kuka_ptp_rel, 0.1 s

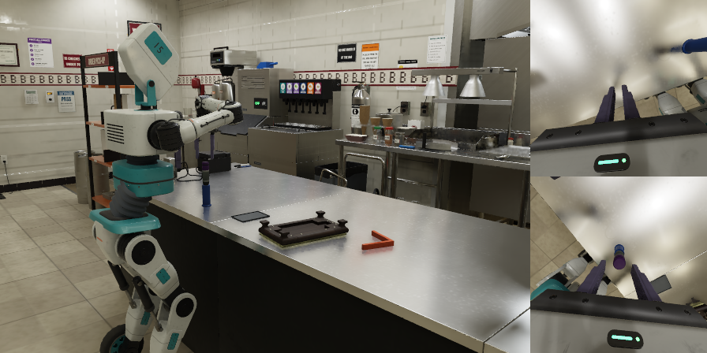R joints 103 -1 -85 83 -77 96 39, 398 78 248, 0 1 -100, 72 -70 -1, 60. L joints 94 73 -89 114 -87 93 27, 399 349 164, 0 0 -100, -25 -97 0, 17. Torso joints 333. Base. Camera -752 -1753 588, 63 75 -20, 77 -64 0

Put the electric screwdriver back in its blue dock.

END
